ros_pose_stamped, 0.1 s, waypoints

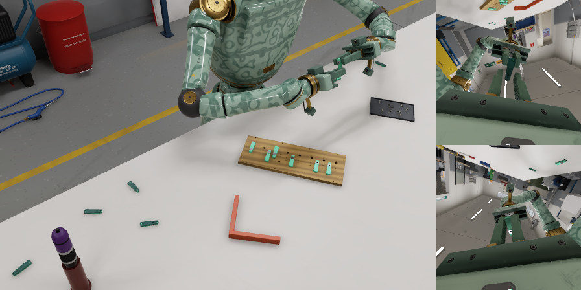R 473 -9 948, 1 100 -3, -87 -1 -50, 13. L 459 11 975, 0 -100 0, 87 0 49, 24. Base. Camera 1151 -1011 1704, -58 45 -68, 61 79 1
right_pose: {position: {x: 0.4733, y: -0.0091, z: 0.9481}, orientation: {x: -0.621, y: 0.363, z: 0.343, w: 0.604}}
right_gripper: {position: 0.0129}
left_pose: {position: {x: 0.4592, y: 0.0106, z: 0.9746}, orientation: {x: 0.611, y: 0.354, z: -0.358, w: 0.611}}
left_gripper: {position: 0.0237}
base: {forward: 0.0000, left: 0.0000, turn_left: 0.000}

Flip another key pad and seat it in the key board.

right_pose: {position: {x: 0.4754, y: -0.0240, z: 0.9451}, orientation: {x: -0.621, y: 0.362, z: 0.343, w: 0.605}}
right_gripper: {position: 0.0085}
left_pose: {position: {x: 0.4589, y: 0.0236, z: 0.9730}, orientation: {x: 0.612, y: 0.358, z: -0.357, w: 0.608}}
left_gripper: {position: 0.0232}
base: {forward: 0.0003, left: 0.0000, turn_left: 0.000}
